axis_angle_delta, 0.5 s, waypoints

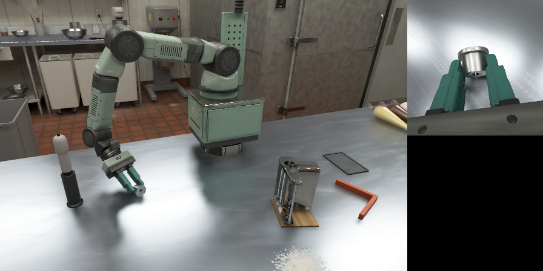R 212 -409 27, 69 43 -58, 52 -85 -1, 29. Camera 975 -466 579, -84 32 -44, 35 94 1

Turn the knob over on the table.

position: 0.0 0.0 -0.6; rotation: -0.93 0.32 -0.19 0.1; gripper: 0.1
